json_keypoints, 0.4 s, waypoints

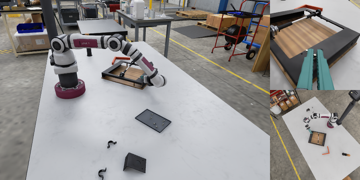R 442 -63 60, 3 93 -36, 100 -3 0, 6. Camera 53 -998 575, 29 81 -52, 94 -33 1
{"arm": {"points": [438.6, -174.5, 103.6, 428.9, -62.4, 60.0, 455.1, -63.2, 60.0]}}

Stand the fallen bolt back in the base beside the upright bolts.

{"arm": {"points": [439.9, -173.6, 107.8, 430.6, -61.5, 64.0, 456.2, -62.3, 64.0]}}
